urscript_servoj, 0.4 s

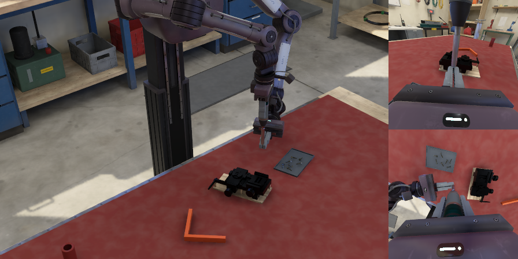R joints 100 -2 -120 86 -61 12 -36, 440 49 245, 0 0 -100, 58 -82 0, 34. L joints 28 39 -101 72 40 25 -126, 433 55 95, 56 -81 -16, -82 -57 0, 3. Torso joints 877. Base. Camera 1619 -1061 1263, -68 47 -56, 59 80 -5
servoj([1.7527, -0.0312, -2.0891, 1.5095, -1.0567, 0.2051, -0.6370]) # right
rq_move(177) # right
servoj([0.4908, 0.6778, -1.7581, 1.2630, 0.6975, 0.4379, -2.2047]) # left
rq_move(249) # left
set_torso([0.877])
set_base([0.000, 0.000, 0.0000])

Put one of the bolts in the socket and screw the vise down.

servoj([1.7894, -0.0066, -2.0585, 1.5557, -1.0828, 0.2168, -0.6194]) # right
rq_move(255) # right
servoj([0.4893, 0.6778, -1.7570, 1.2629, 0.7018, 0.4426, -2.2041]) # left
rq_move(255) # left
set_base([0.000, 0.000, -0.0002])
